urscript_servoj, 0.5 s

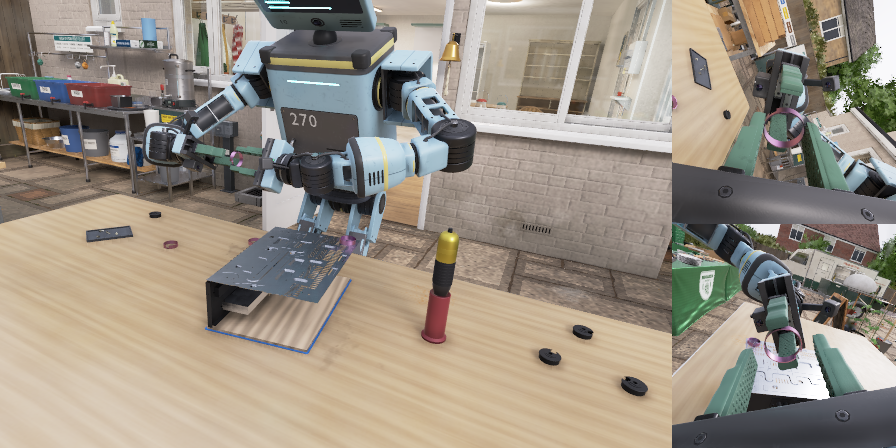R joints 64 37 -52 97 -43 46 -108, 489 -29 265, 0 100 0, 87 0 50, 54. L joints 90 41 -89 96 -1 35 -49, 488 4 264, 0 -100 0, -50 0 86, 36. Torso joints 451. Base. Camera 1269 638 480, -85 -41 -35, -45 89 5
servoj([1.1257, 0.6485, -0.9061, 1.6917, -0.7575, 0.8038, -1.8868]) # right
rq_move(130) # right
servoj([1.5696, 0.7183, -1.5478, 1.6828, -0.0257, 0.6095, -0.8562]) # left
rq_move(171) # left
set_torso([0.451])
set_base([0.000, 0.000, 0.0000])

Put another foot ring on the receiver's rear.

servoj([1.1343, 0.6215, -0.9244, 1.6919, -0.7798, 0.7767, -1.8726]) # right
rq_move(252) # left
